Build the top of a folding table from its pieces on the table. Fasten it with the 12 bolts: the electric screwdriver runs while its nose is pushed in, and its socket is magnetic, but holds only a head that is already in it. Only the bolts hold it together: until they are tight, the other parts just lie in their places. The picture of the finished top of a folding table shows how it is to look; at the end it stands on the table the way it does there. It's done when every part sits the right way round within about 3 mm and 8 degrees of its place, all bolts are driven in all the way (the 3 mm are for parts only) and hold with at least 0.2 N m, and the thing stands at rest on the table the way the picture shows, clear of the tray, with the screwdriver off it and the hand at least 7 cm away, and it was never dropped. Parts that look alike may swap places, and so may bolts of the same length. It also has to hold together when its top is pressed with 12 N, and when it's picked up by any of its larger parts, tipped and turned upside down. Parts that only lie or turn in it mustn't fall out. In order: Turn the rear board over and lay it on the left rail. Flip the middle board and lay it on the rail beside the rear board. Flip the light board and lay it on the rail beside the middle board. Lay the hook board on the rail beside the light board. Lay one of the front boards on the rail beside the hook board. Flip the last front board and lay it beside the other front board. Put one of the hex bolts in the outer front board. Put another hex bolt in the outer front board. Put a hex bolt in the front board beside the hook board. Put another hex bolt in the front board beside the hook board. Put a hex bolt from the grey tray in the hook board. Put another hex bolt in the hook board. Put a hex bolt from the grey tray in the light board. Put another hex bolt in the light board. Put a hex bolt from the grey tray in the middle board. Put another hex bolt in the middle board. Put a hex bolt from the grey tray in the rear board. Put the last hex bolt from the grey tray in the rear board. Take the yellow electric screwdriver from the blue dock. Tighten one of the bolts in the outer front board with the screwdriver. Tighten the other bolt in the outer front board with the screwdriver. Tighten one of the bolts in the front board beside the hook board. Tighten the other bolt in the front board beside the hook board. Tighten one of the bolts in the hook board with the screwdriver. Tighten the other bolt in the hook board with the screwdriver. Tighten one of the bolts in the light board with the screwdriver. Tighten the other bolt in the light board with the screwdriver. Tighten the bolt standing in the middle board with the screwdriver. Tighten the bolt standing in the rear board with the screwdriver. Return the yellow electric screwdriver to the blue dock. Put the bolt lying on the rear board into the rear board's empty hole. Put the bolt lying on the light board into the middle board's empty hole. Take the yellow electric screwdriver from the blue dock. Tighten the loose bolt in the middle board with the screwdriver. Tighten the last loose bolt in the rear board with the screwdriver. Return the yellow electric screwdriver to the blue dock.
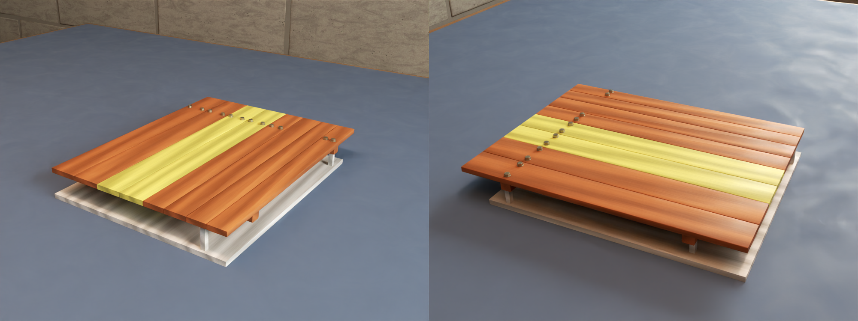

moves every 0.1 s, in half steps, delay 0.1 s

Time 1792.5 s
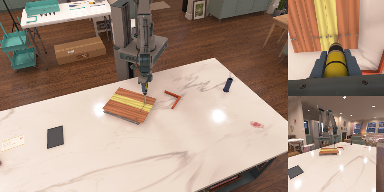C545 R497718484500600501539499592032e497589537

hold
hold
hold
hold
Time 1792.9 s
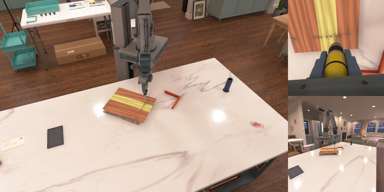C545 R497718484499600501539499592032e497589537

hold
hold
hold
hold
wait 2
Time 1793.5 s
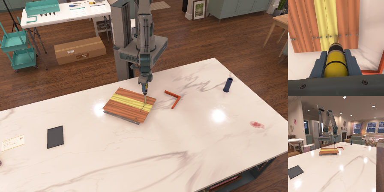C545 R497718484500600501539499592032e497589537

hold
hold
hold
hold
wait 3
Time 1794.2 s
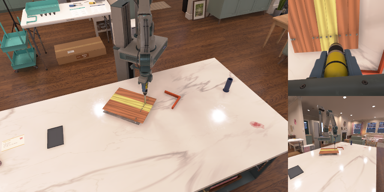C545 R497718484500600501539499592032e497589537

hold
hold
hold
hold
hold
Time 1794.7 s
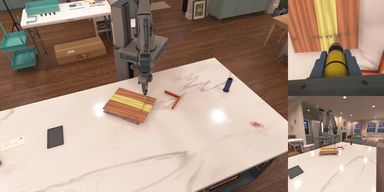C545 R497718484499600501539499592032e497589537

hold
hold
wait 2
R498500495502500501500
R497494490504500500500
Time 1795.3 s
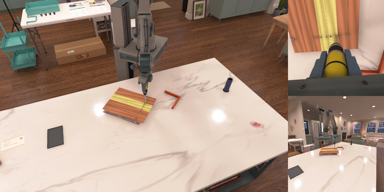C545 R497718484499600501539499592032e497589537

R498498484509500499500
R498502480509500499500
R497504477512500498500
R495504476512502498500
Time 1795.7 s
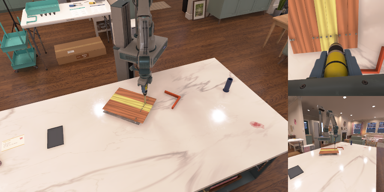C545 R497717481501600510539491592032e496592534

R495504476513502499500
R495506476513500499500
R496506479513500499500
R496506479512502498500
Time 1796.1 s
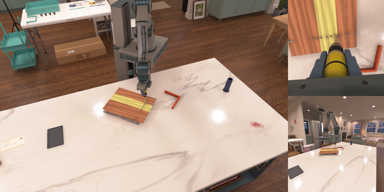C545 R496717476503597522539478590032e495598527

R496508479512502498500
R494508478513502499500
R493508480513502499500
R494506482511502500500
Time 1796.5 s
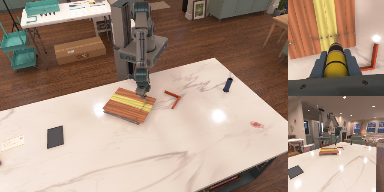C545 R495718472505594534540467586032e494606521

R497500490508500501500
R499490497504500502500
R499482502502500501500
R500480504500500500500
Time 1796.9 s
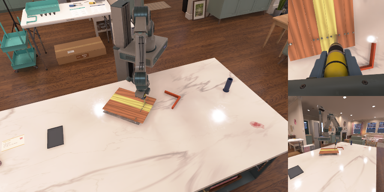C545 R495718471506592539540462583032e493610517

R503482508491498501500
R505480513481498503500
R504474521474498505500
R505474524470498505500
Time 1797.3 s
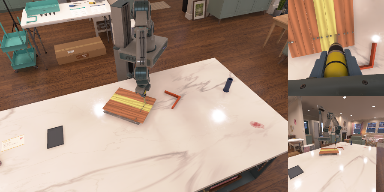C545 R496714473504595531540470587032e494605522

R505476524468498504500
R505478526470498505500
R503480523472498504500
R503486519477498503500
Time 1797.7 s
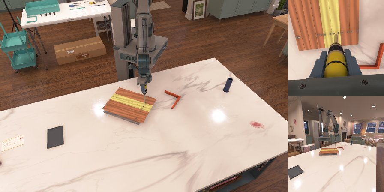C545 R496710478500600509539492592032e496592534

R502492512
hold
hold
hold
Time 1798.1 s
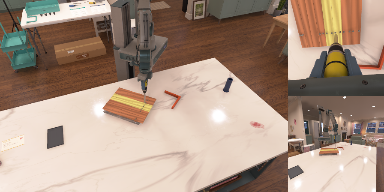C545 R497709480499600501539500592032e497587540

hold
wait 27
R500500500
R496512500
R491528501
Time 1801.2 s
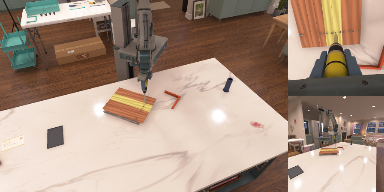C545 R497709480499600501539499592032e497587540

R491528501
R496514500
hold
hold
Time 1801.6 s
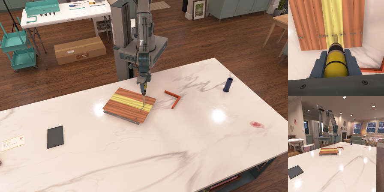C545 R495714480499600501539499592032e496589537

hold
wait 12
R500500500
R500504500
R500508500
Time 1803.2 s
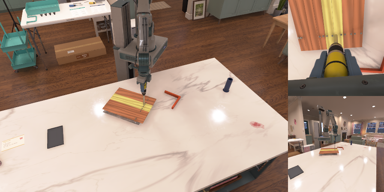C545 R495714480499600501539499592032e496589537

R500510500
R500508500
R500510500
hold
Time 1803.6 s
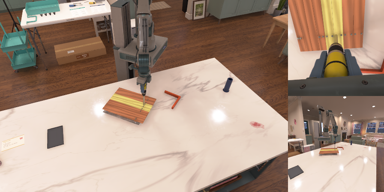C545 R495715480499600501539499592032e496590536

hold
hold
hold
R500506500
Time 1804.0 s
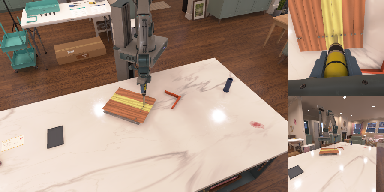C545 R495716480499600501539499592032e496590536

R500508500
hold
hold
hold
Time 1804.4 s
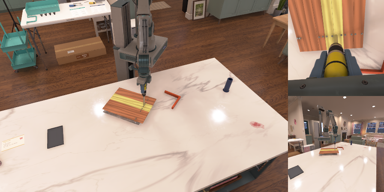C545 R495716480499600501539499592032e496590536

R499506502
R499508502
hold
hold
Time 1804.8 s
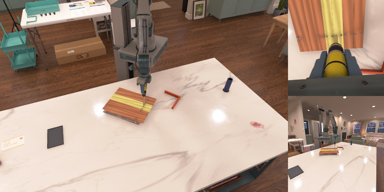C545 R495716480499600501539500592032e496590536

hold
R500508500
hold
hold
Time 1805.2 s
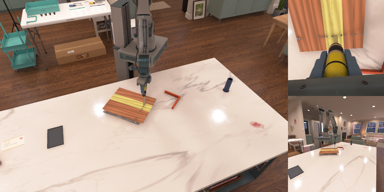C545 R495716480499600501539499592032e496591536

hold
R499508502
hold
hold
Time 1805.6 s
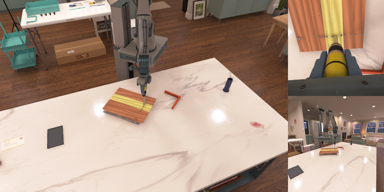C545 R495717480499600501539499592032e496591535

R500508500
hold
hold
hold
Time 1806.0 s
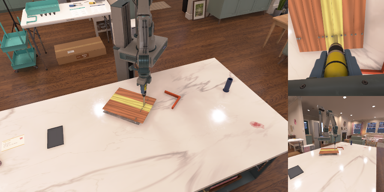C545 R495717480499600501539499592032e496591535

R499508502
hold
hold
R500508500
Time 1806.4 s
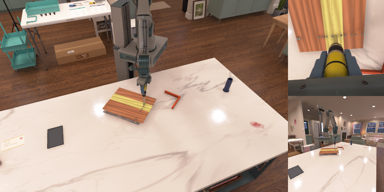C545 R495717480499600501539500592032e496591535

hold
hold
hold
R499508502
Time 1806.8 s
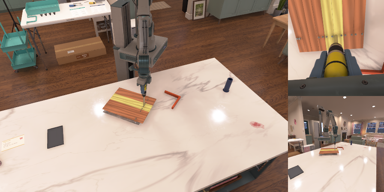C545 R495717480499600501539499592032e496591535

hold
hold
R500508500
hold
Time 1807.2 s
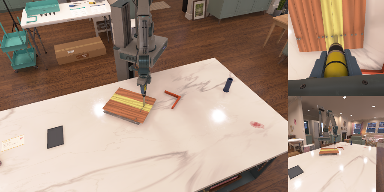C545 R495717480499600501539499592032e496591535

hold
hold
R499508502
hold
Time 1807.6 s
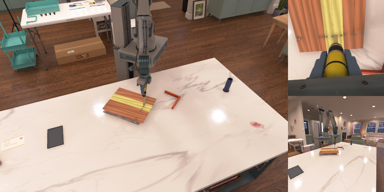C545 R495717480499600501539499592032e496591535

hold
R500508500
hold
hold
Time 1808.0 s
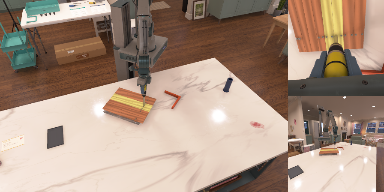C545 R495718480499600501538500593032e496591535

hold
R500508500
hold
hold
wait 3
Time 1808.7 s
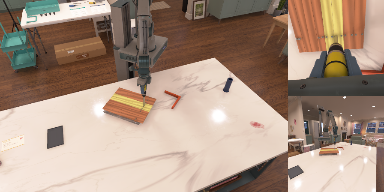C545 R495718480499600501538499592032e496591535

hold
hold
hold
hold
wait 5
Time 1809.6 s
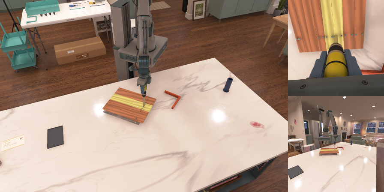C545 R495718480499600501539499592032e496591535

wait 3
R498504504
R498496510496500500500
R498494516494500500500
R498498521492500499500
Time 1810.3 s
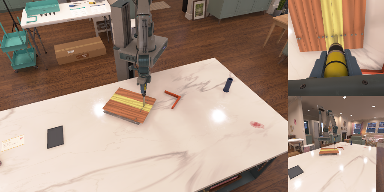C545 R495717481500600498538502592032e496590536

R497502523489500500500
R497502523487500499500
R497504523487502499500
R497504523488502497500
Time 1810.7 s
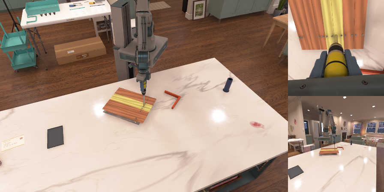C545 R495717485501599487539511592032e495587541

R497506523487502499500
R498506521487500499500
R498506521487502499500
R498506521488502497500
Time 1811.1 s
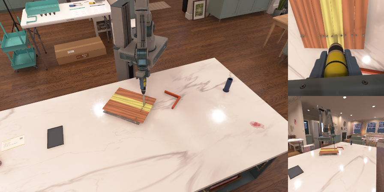C545 R494718489502597475540522589032e493584545

R498508521487502499500
R498508521487502499500
R498504514490502498500
R498494506494502498500
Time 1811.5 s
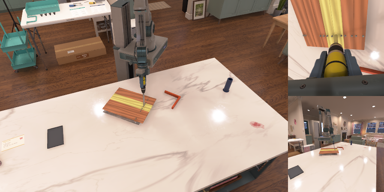C545 R494719493503593464541532585032e491583547

R500486500
R501482498
R501484492504500502500
R500482478512498503500
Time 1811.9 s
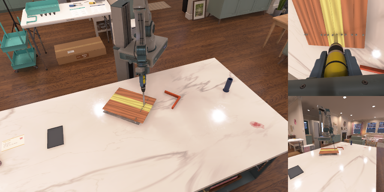C545 R494717493503593463542532585032e490582550

R503478467523496503500
R502476458529496503500
R502476453529498503500
R505480452529498503500
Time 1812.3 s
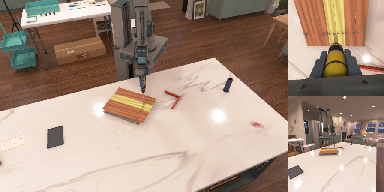C545 R494712486502598480540518590032e493582548

R505484457528498505500
R503486460524500504500
R502490473516500502500
R501494487
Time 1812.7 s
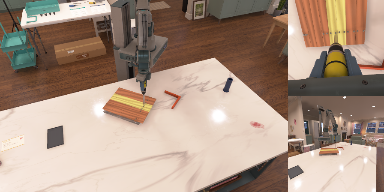C545 R495709477499600499539501592032e496587540

R501496498502500501500
R499498502
hold
hold
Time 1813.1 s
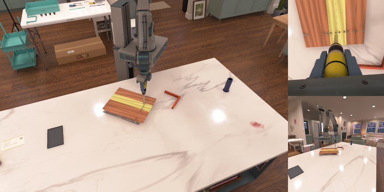C545 R495709476499600501539500592032e496588538

hold
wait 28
R497508501
R493524501501500498500
R490530503
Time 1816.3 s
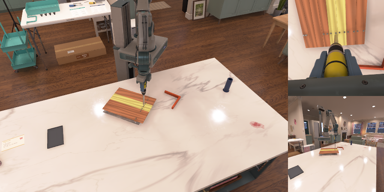C545 R495710477499600501539500592032e496589538

hold
R499502502
hold
hold
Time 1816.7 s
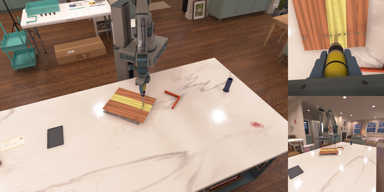C545 R494714477500600501539499592032e495590536

hold
R500498500
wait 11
R500502500
R500506500
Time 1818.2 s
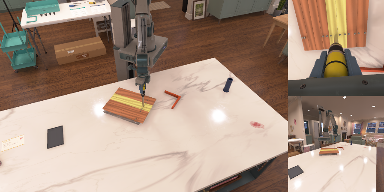C545 R494714477500600501539499592032e495590536

R500508500
R500508500
R500508500
R500508500
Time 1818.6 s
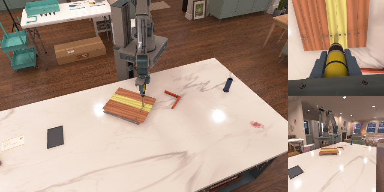C545 R494715477500600501539499592032e495591535

hold
hold
R500506500
hold
